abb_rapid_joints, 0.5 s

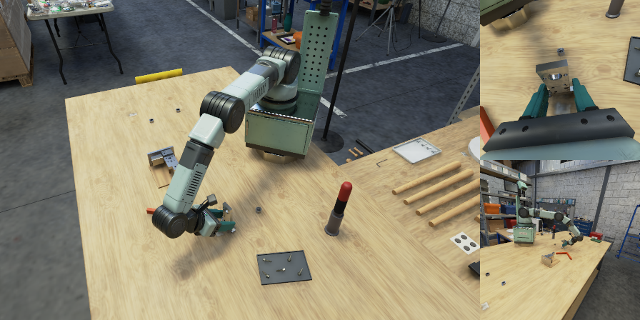R joints 12 84 0 50 17 97 14, 464 -69 47, -66 43 -61, 55 84 0, 48. Camera 1030 166 841, -71 -24 -66, -32 95 1
MoveAbsJ [12.3,83.9,-0.5,50.1,16.9,96.6,14.4], vmax, fine, tool0;
g_MoveTo 47.6;

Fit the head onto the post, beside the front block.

MoveAbsJ [11.0,76.5,-1.5,62.5,16.4,84.2,13.0], vmax, fine, tool0;
